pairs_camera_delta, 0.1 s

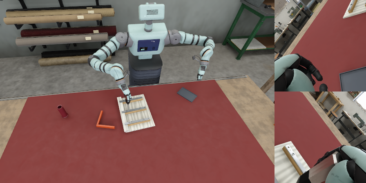R -65 44 1011, 4 66 75, 46 65 -60, 25, tips 5 21 103, 20 58 106, 3 57 105. L 479 -99 1177, -1 66 75, 21 -73 65, 2, tips 15 -29 91, 15 -51 91, 6 -36 63. Base. Camera 981, 1 -66 -75

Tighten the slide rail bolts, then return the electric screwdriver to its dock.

R: position x=+0 y=+9 z=+12 rotation rx=+0.1 ry=+0.0 rz=+0.0 grip=-15 thumb thumb_x=+5 thumb_y=+19 thumb_z=-5 index index_x=-2 index_y=-13 index_z=-4 middle middle_x=+0 middle_y=-7 middle_z=-3 | L: position x=+0 y=-1 z=+1 rotation rx=+0.0 ry=+0.0 rz=+0.0 grip=+1 thumb thumb_x=+0 thumb_y=+0 thumb_z=+0 index index_x=+0 index_y=+0 index_z=+0 middle middle_x=+0 middle_y=+0 middle_z=+0
